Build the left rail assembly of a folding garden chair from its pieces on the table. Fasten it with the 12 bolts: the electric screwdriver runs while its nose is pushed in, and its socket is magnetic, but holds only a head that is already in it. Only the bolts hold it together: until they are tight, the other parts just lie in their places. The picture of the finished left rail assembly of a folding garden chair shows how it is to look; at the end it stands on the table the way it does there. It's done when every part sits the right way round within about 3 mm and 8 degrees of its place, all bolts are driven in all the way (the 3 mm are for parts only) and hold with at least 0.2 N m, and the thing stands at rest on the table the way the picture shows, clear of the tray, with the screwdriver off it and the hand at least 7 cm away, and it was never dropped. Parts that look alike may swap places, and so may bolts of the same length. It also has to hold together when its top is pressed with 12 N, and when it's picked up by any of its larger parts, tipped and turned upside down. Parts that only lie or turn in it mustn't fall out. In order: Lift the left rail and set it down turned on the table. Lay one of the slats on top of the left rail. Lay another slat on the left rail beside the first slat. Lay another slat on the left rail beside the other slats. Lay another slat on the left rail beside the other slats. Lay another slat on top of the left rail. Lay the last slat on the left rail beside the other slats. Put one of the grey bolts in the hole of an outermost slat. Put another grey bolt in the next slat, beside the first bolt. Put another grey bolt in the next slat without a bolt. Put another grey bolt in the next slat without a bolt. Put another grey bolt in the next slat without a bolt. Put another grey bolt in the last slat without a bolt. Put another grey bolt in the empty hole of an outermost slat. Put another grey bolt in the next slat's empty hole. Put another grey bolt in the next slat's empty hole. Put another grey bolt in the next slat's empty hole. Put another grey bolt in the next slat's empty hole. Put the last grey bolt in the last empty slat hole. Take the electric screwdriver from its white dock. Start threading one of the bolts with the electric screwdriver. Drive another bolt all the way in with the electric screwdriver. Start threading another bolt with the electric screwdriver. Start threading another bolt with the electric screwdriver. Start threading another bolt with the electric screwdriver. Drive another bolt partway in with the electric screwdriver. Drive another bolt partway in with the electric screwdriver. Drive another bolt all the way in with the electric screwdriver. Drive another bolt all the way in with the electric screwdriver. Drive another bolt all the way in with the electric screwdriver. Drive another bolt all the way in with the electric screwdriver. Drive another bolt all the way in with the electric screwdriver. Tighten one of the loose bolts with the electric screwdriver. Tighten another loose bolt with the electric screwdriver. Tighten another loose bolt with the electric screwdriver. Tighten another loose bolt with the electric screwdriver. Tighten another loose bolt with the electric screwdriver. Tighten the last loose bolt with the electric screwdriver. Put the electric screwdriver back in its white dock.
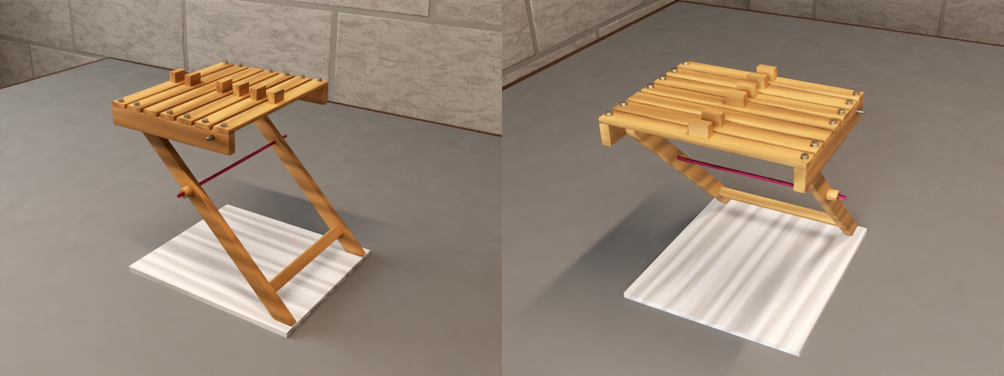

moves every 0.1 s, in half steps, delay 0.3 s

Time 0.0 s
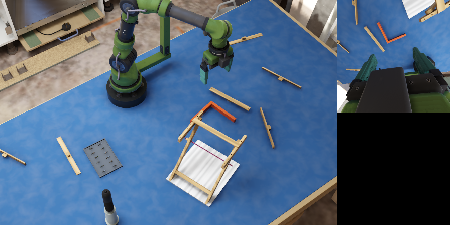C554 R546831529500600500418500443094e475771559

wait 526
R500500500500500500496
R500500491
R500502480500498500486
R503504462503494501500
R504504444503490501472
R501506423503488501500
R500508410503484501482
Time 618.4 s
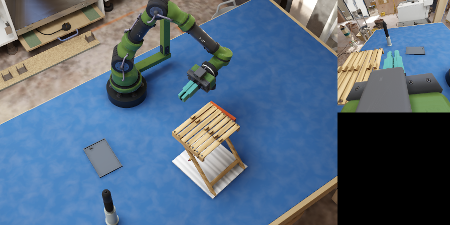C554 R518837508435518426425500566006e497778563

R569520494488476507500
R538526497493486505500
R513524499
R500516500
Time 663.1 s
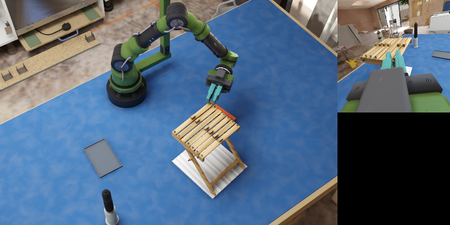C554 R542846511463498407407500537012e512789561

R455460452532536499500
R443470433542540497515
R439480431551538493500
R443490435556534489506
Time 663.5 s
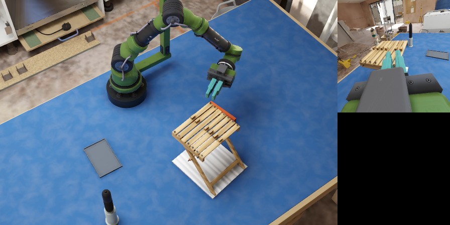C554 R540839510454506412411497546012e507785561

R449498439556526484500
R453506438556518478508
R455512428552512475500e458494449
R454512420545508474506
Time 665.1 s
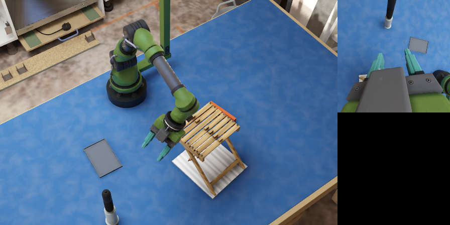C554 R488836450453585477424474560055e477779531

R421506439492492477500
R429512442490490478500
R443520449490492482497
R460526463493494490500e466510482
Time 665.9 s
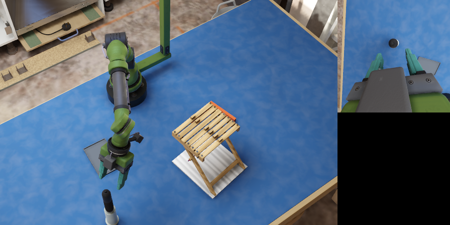C554 R457841426479593469416499554059e461783521

hold
hold
hold
hold
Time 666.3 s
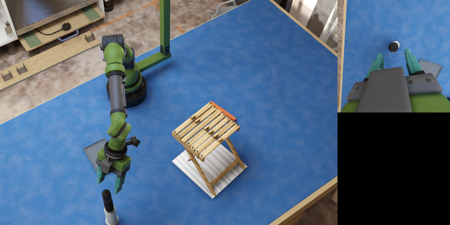C554 R456843425480593468415500553056e460783520

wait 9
R500500500500500500503
R499506498
R496518495500500500496
R493532490
R489544485500500500494
R490550482
R491546484
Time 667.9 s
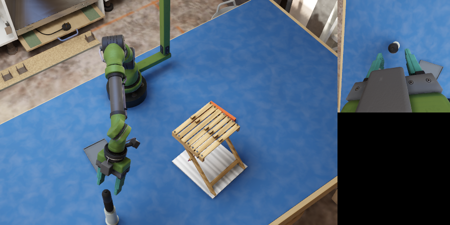C554 R456846424480593468415500553059e460784520

R493538488
R492532491
R492528491
R494522492
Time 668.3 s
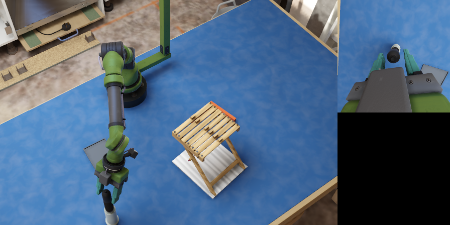C554 R454856421480593468415500553050e459787516

R498514494
hold
hold
R500498500500500500460
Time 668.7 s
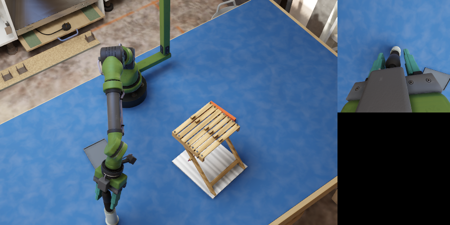C554 R452861419480593468415500553050e459789513

R500500500500500500460
R500500500500500500460
hold
R500500500500500500460
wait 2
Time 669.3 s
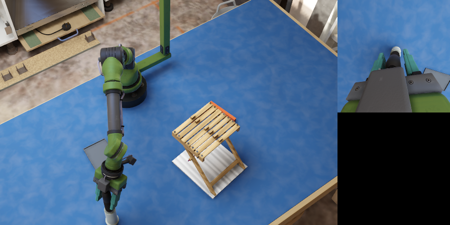C554 R452861419480593468415500553041e459790513

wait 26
R500496500
R500488500
R500472500
R500454500
R500442500
R500436500
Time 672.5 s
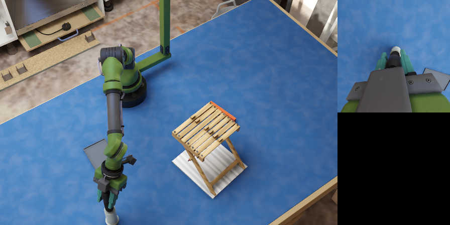C554 R452861419480593468415500553034e459789513

R500434500
R500434500
R500444500
R503460501
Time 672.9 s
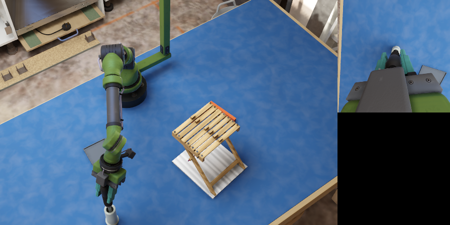C554 R452850419480593468415500553034e459788514

R512460503500498500500
R530446504500492500500
R557442510501484502500
R584450518503478501500
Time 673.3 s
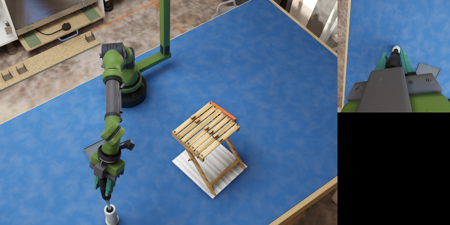C554 R452838419480593468415500553034e460787515

R600456524503472501500
R603458527501470502500
R602460530499470503500
R601460532499470503500
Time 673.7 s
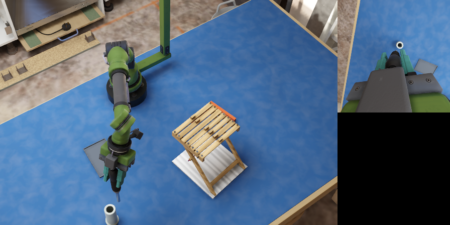C554 R464827421483593467410499544034e464786516

R602460534499468503500
R600460535498466501500
R598460540496466502500
R595460544496468502500
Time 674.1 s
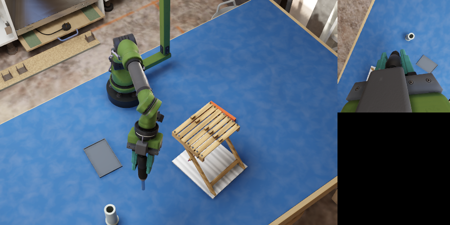C554 R486819428489593464403497523034e470784521

R595462548496468502500
R592464551496466502500e514494518
R593468558496466502500
R592472560497468499500
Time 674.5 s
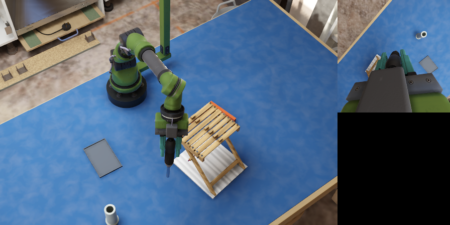C554 R507810436497592460400496498034e476782525

R592476567499466498500
R589480570502466499500
R588486571504468498500
R587492574504468498500
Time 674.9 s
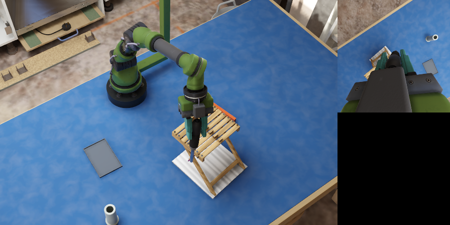C554 R527804448506591458404495474034e479781529

R582494578504468498500
R578498584506468498500
R570506581507472497500
R561516569506476498500
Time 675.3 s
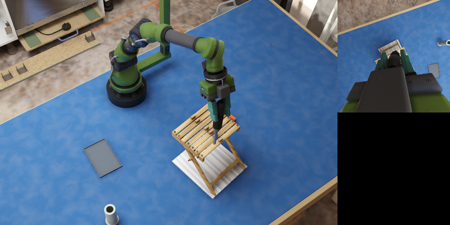C554 R546801464517591463413496451034e484780533

R542522545504482498500
R520524522
R505520507
R500512500
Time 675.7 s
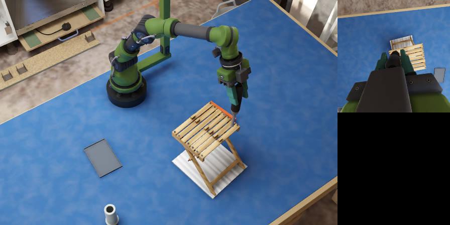C554 R561802480525592471425499434034e487780537

R497506499
R500504500
hold
hold
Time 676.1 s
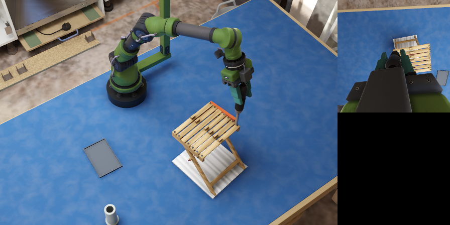C554 R564807483527592472427500431034e486779538

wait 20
R501500502
R502502506
R505502507
R506502508
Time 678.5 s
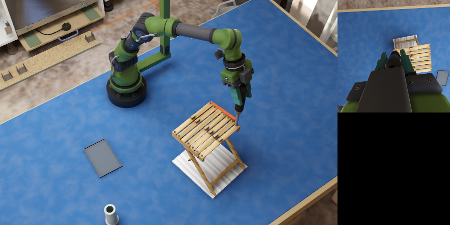C554 R564807483527592472427500431034e486779538

R505502507
R505502507
R504502505
R503502503
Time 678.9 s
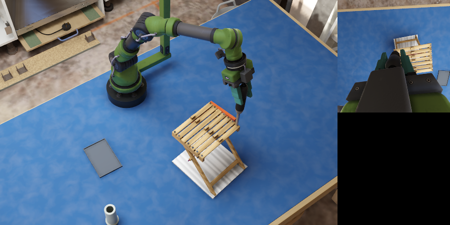C554 R565808484526592472427500431034e486779538

R501502502
R500502500
R500502500
R500502500
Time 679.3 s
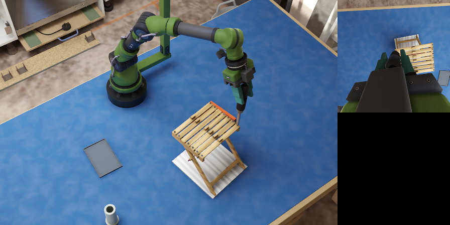C554 R566809485527592472427500431034e486779538

R500502500
R500502500
R501504502
R500506500
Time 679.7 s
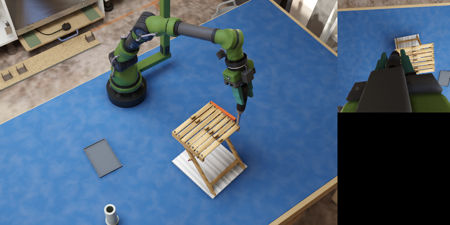C554 R566810485527592472427500431034e486779538

R500508500
R502508499
R502508499
R502510499
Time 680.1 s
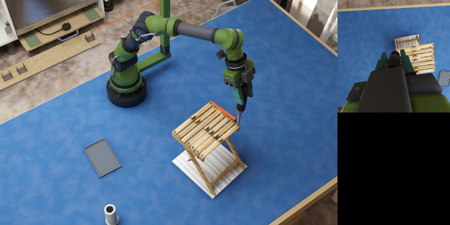C554 R566810486527592472427500431034e486778539

R500510500
R500510500
R500508500
hold
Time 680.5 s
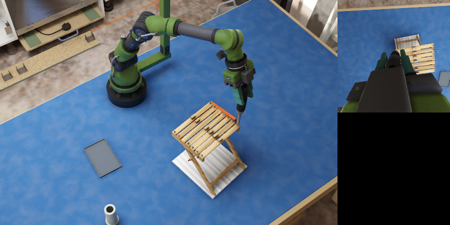C554 R566810485527592472427500431034e486778539

R500508500
hold
hold
hold
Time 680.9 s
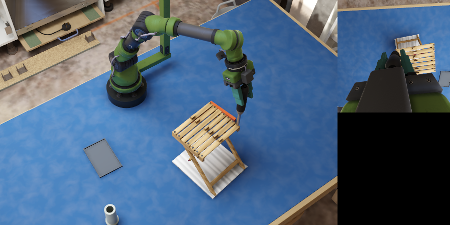C554 R566811486527592472427500431034e486778539

hold
hold
hold
hold
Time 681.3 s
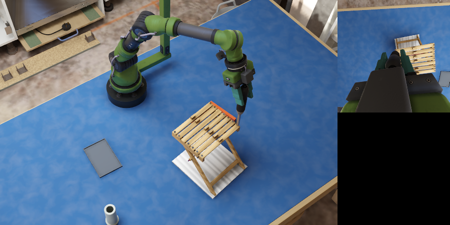C554 R566811486527592472427500431034e486778539

hold
hold
hold
hold
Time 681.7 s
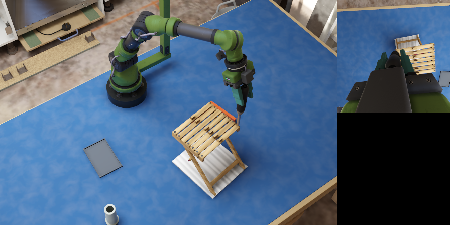C554 R566811486527592472427500431034e486778539

hold
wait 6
R502502499
R498498496504500500500
R488500488509500492500
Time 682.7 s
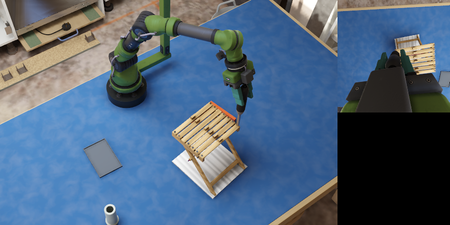C554 R566811486527592472427500431034e486778539

R475502478518500481500
R468506471525500476500
R465510465526500474500
R463512466527500473500
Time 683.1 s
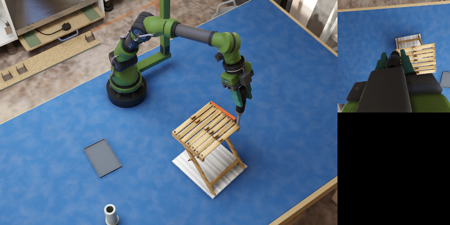C554 R564811484531592477428507431034e485778538

R463516466526500474500e458504473
R468518471523500477500
R474514476517500484500
R485508487509500492500
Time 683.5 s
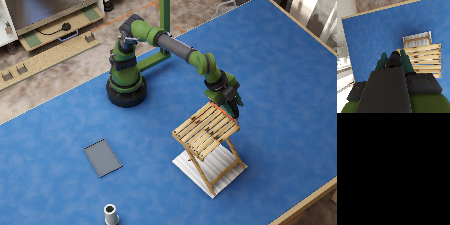C554 R557813476550587495432535436034e475777534

R493500494503500497500
R497492499
R499482498
R499466498495500504500
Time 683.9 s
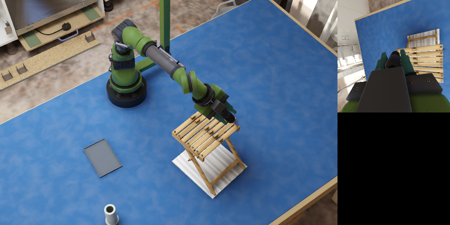C554 R552815472560580504437550440034e469778530

R494456496492500508500
R487456490490500511500
R478466479487500515500
R471474473485500515500
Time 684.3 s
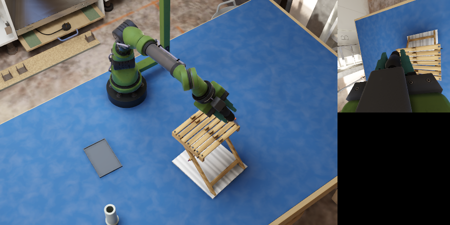C554 R552810472558582502436547439034e470779529

R468480471483500516500
R464488468484500518500
R464494468484500518500
R466500467484500518500
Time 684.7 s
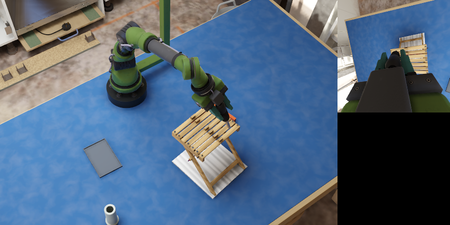C554 R547803467549587494432533435034e473780528

R469504470484500518500
R474508474485500515500
R479510483486500513500
R486512489488500512500
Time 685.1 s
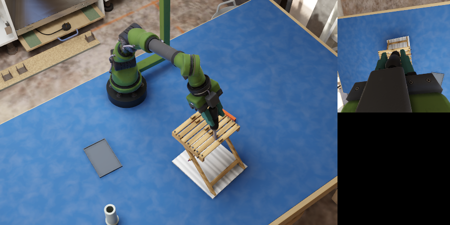C554 R539803460536592483428516432034e475781527

R493512494491500510500
R497510499
R498506501
R500504500
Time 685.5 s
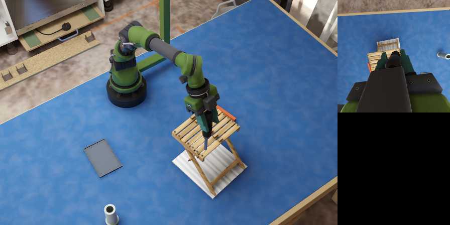C554 R536806456527593474428502431034e475780529

R501502502
hold
hold
R500500500
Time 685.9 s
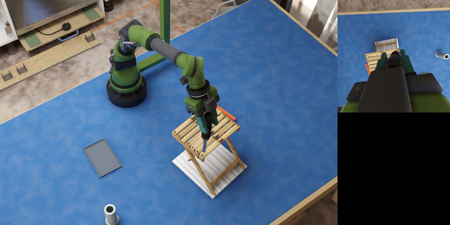C554 R535807456526593473428500431034e475779530

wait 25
R499498498
R498500494
R495502493
R492502492
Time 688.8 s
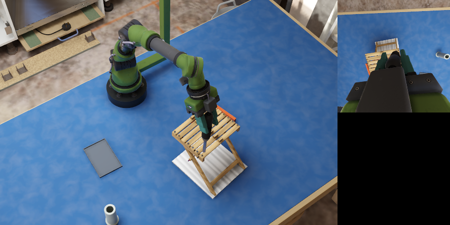C554 R535807457526593473428500431034e475779530

R494502492
R495502493
R496502495
R499502498
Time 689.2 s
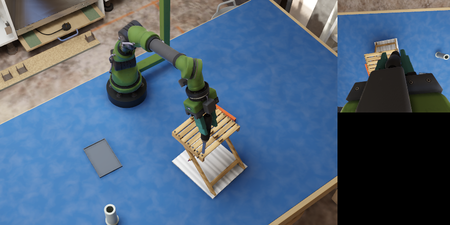C554 R535808455526593473428500431034e475779529

R500502500
R500502500
R500502500
R500502500
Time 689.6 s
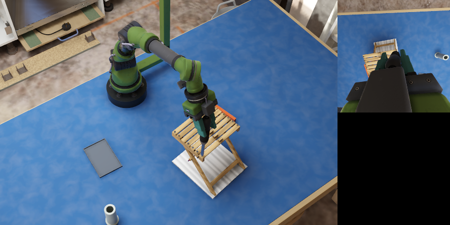C554 R534809454526593473428500431034e475780529

R498502501
R499504503
R499504503
R498506501
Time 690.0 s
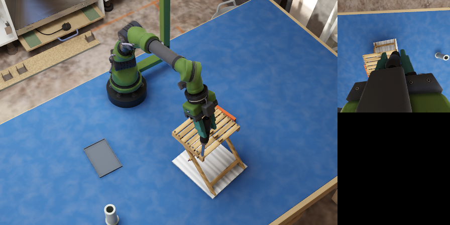C554 R534810454526593473428500431034e474780529

hold
R500508500
R501510502
R500510500
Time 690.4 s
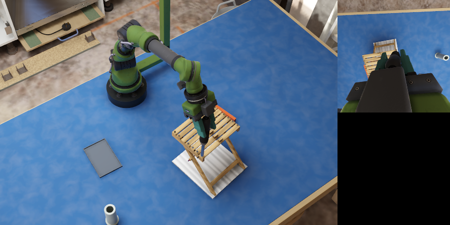C554 R534810454527592472428500431034e474779530

R500510500
R500512500
hold
hold
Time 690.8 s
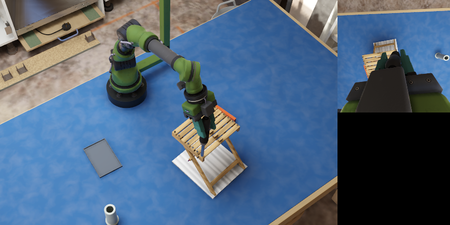C554 R534810454527592472428500431034e474779530

R502510499
hold
hold
hold
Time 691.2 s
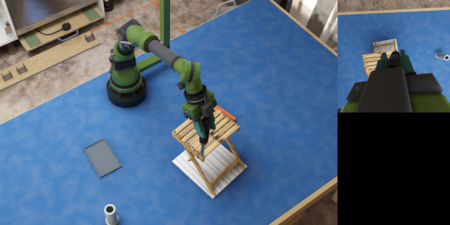C554 R534811454526592473428500431034e474779530

hold
hold
hold
hold
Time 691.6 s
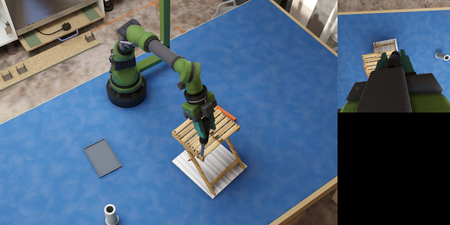C554 R534811455526592472428500431034e474779530

hold
hold
hold
hold
